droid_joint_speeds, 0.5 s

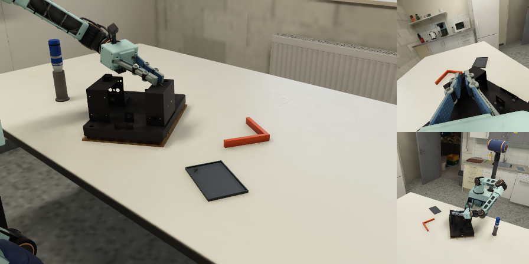R joints -56 72 -52 93 -23 59 124, 538 -83 156, 5 -96 -27, -100 -5 0, 13. Torso joints 322. Base. Camera -203 -953 514, 66 62 -42, 69 -73 0

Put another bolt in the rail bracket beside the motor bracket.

[0.01, 0.00, -0.01, 0.01, -0.01, -0.02, 0.00, 0.91, 0.000, 0.000, 0.000, 0.000]
